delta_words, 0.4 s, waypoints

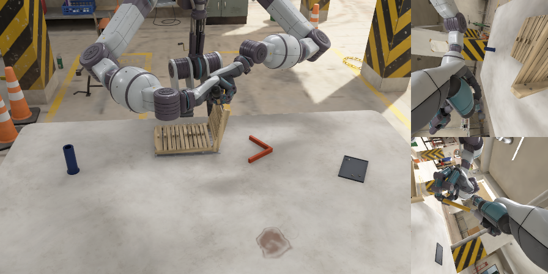R 103 630 1190, 86 51 6, 32 -63 70, 0, tips 86 117 98, 31 58 100, 7 49 87. L 51 703 1309, -7 67 -74, 99 13 2, 0, tips 24 -50 133, 28 -66 135, 9 -56 79. Base. Camera 966, 0 54 84, 100 0 0

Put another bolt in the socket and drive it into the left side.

R up 1 tipaway 0t497501501i500500496m501502494 L up 5 near 5 tipaway 0t501495498i501505498m500500500 B500499500
